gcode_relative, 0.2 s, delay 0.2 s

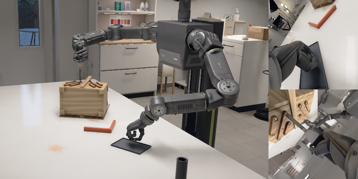R 560 -230 292, 78 59 -22, -62 76 -18, 0, tips 13 39 102, 17 47 104, 5 28 97, -11 39 103, -24 40 91. L 464 265 14, 0 0 -100, -73 69 0, 0, tips 15 -34 90, 16 -45 91, 5 -38 53, -9 -36 47, -18 -35 43. Base. Camera 1152 1484 622, -47 -84 -26, -88 48 4

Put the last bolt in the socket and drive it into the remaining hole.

T2 G91 G1 X-4.9 Y-2.0 Z2.7
